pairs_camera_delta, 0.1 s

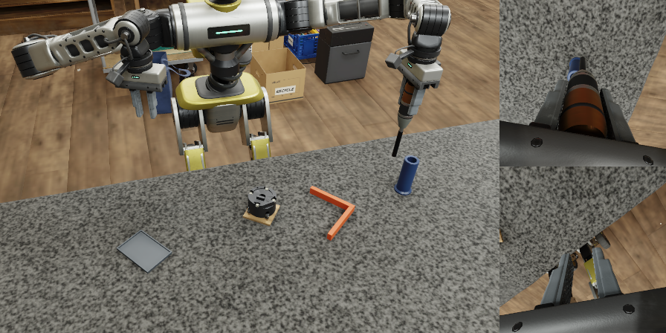R -251 -132 1054, -1 77 64, -98 -12 14, 24. L 384 -150 1054, -1 77 64, -22 -63 75, 38. Base. Camera 842, 1 -77 -64

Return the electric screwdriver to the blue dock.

R: position x=+0 y=+0 z=+0 | L: position x=+36 y=-6 z=+3 rotation rx=+0.0 ry=+0.2 rz=-0.2 grip=-10 | base forward=+0 left=+0 turn_left=+0.0
